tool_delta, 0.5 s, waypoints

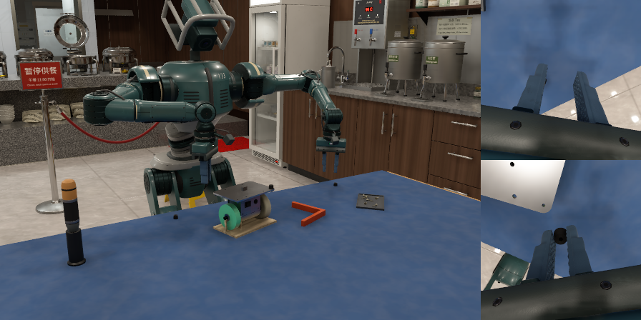R -108 423 1367, 0 100 0, -27 0 -96, 15. L 350 504 1751, -1 100 0, -96 -1 27, 32. Base. Camera 590, 0 26 97, 100 1 0

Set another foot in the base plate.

R528485506500501500497 L444479536500499500500 B499501500
